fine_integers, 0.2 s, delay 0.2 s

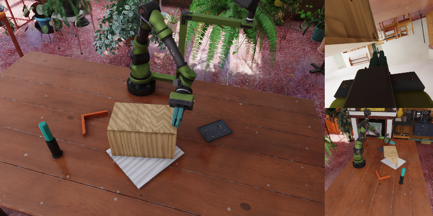R 422 289 216, 92 -1 -38, 5 99 10, 6. Camera 1028 377 887, -70 -17 -70, -25 97 2
42202,28856,21577,1142,19590,593,602

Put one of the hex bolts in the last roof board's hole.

43191,28188,20658,132,19207,-77,41
